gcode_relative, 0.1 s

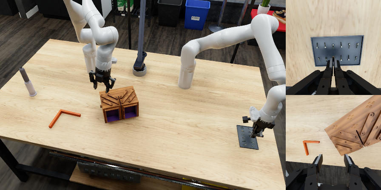R 448 -98 235, 4 -18 -98, 6 98 -17, 56. L 424 726 51, 1 -4 -100, -100 -2 0, 2. Camera 1250 296 1046, -69 -15 -70, -22 98 1

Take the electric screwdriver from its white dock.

T1 G91 G1 X-3.8 Y-21.2 Z1.2 A-2.5 B-2.6 C-5.1 S55.9
T2 G91 G1 X-1.6 Y-20.9 Z8.0 A-3.9 B0.3 C-0.5 S0.6
